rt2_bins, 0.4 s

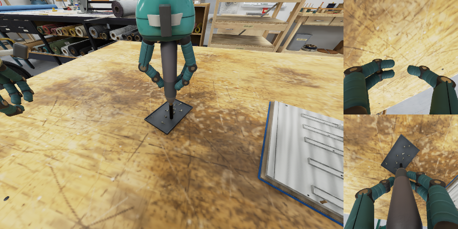R 417 89 144, 9 -1 -100, 30 -95 3, 21, tips 0 -19 143, 12 20 146, -12 19 146. L 299 436 88, -2 1 -100, -66 -75 1, 23, tips 0 21 130, 12 -19 130, -12 -19 130. Base. Head 15 45. Camera 187 21 277, 68 18 -71, 26 -97 0

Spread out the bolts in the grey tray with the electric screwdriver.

0 137 130 127 128 128 126 243 128 128 128 128 128 128 128 128 128 128 128 128 128 128 128 208 128 128 128 128 128 128 128 128 128 128 128 128 128 128
